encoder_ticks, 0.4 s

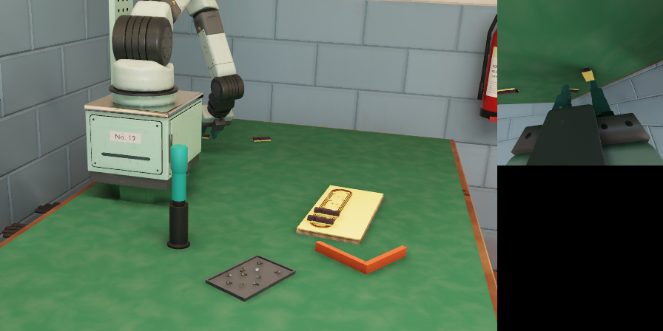R joints -95 62 -30 132 122 68 8, 34 370 61, -42 50 -76, -77 -64 0, 38. Camera 577 -1385 552, -21 93 -31, 97 24 4
968,2757,1703,3552,3440,2827,2140,38

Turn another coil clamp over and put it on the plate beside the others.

947,2824,1757,3471,3458,2851,2117,38
